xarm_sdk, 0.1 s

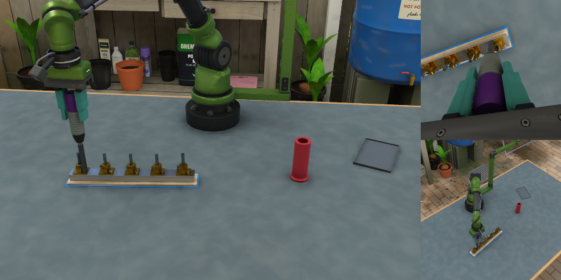R 378 -277 192, 0 1 -100, -8 -100 -1, 32. Camera 1293 145 668, -86 -10 -50, -11 99 -1
arm.set_servo_cartesian([377.9, -276.6, 192.4, -179.6, 0.1, -4.4])
arm.set_gripper_position(286)

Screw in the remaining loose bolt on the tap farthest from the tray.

arm.set_servo_cartesian([377.0, -276.7, 187.7, -179.8, 0.0, -4.4])
arm.set_gripper_position(0)
